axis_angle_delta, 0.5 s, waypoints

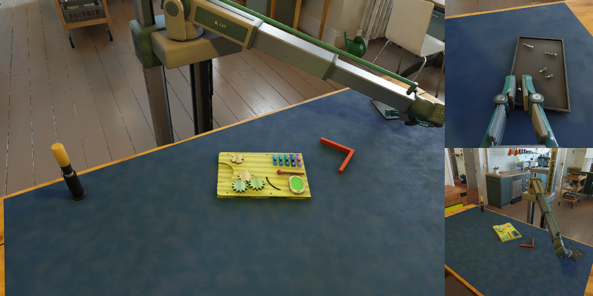R 616 684 30, -83 15 -53, 17 98 0, 10. Base. Camera 1316 -469 872, -66 33 -67, 45 89 0

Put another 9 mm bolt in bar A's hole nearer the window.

position: -0.2 0.0 -0.5; rotation: 0.30 -0.96 0.00 0.7
